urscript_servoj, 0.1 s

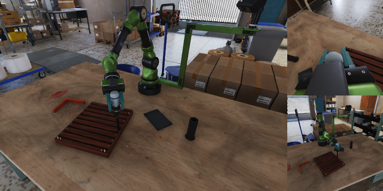R joints 14 16 12 116 70 41 -124, 485 103 193, 57 57 -58, 71 -71 0, 41. Camera 871 459 586, -72 -42 -54, -51 86 1
servoj([0.2436, 0.2818, 0.2055, 2.0261, 1.2176, 0.7101, -2.1626])
rq_move(143)

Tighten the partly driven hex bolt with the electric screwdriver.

servoj([0.2458, 0.2930, 0.2095, 2.0322, 1.2418, 0.7061, -2.1888])
rq_move(169)
